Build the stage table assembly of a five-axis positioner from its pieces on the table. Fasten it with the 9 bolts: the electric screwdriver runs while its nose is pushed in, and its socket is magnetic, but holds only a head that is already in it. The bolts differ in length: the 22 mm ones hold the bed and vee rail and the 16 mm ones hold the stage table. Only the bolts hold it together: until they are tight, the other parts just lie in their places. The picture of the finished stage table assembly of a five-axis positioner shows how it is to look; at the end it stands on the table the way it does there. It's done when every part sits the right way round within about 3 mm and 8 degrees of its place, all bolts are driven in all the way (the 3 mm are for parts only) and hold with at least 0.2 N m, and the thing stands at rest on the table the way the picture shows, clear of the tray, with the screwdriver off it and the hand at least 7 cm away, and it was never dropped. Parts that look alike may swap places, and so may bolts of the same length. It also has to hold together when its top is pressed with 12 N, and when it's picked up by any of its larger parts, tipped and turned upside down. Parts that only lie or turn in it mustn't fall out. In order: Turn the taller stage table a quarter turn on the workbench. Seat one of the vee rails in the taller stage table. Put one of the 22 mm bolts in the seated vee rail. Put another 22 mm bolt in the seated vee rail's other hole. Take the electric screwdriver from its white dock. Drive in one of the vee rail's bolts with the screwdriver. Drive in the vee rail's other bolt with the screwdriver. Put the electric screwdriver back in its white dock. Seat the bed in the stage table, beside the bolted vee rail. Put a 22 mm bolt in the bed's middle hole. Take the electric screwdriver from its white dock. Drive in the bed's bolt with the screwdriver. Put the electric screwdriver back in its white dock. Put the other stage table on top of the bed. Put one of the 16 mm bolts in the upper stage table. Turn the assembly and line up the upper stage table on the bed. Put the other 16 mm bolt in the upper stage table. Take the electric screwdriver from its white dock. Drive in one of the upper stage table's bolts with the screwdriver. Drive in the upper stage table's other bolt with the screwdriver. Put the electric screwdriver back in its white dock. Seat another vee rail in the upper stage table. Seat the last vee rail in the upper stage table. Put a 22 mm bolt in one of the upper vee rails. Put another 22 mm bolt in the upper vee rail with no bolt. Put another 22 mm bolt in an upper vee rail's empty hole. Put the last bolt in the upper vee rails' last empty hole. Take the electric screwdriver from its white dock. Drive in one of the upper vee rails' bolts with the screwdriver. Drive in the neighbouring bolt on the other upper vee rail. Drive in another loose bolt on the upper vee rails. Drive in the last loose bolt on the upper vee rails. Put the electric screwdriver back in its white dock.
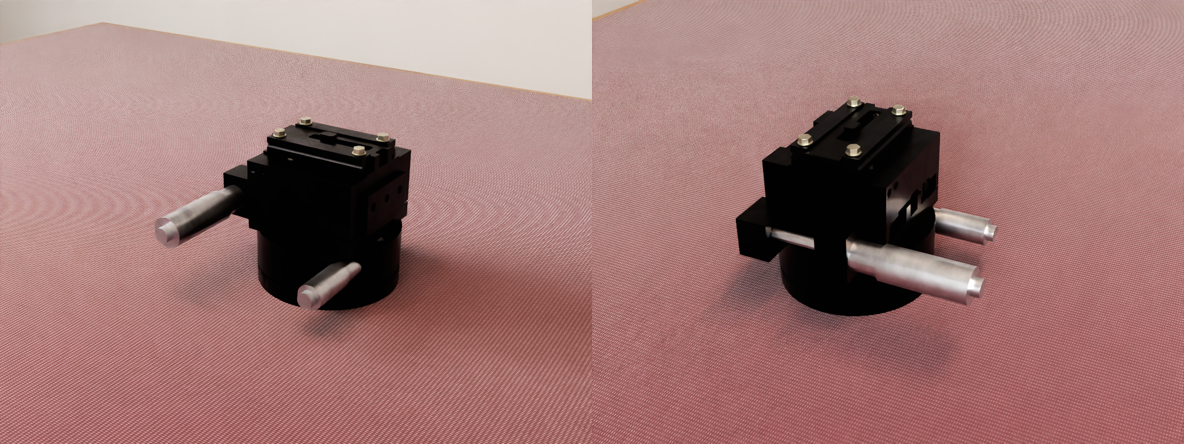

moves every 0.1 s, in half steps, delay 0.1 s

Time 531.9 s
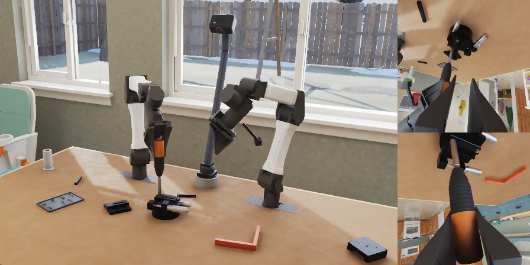C517 R467630609523571434593503535036 L516620597433574506494503400024

R479572563542500514500 L506508465502484493500
R482554545533502511500 L514512442503474491500
R489536533523500508500 L520514427505468488504
R493518517514500504500 L529518418509462487500
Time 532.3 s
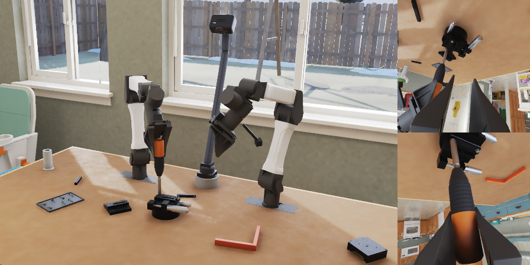C517 R467630608523570433594503535036 L517622592435576501502504400029

R499498502504500501500 L536520414510458486503
R503478489493500498500 L545524413510456486500
R508456479486500494500 L552524415510456484504
R509440476484500495500 L559526419510456486500
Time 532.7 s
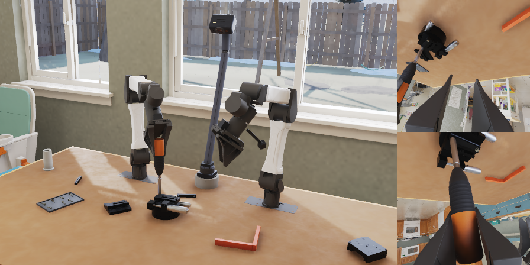C517 R467629608523570432594503535036 L522625578442581491526507404036

R508428479 L564528422510456486504
R488420481481506493500 L570532427512456486500
R467414487479512492500 L573532430513456488503
R437424492477522494500 L578532434513456488500
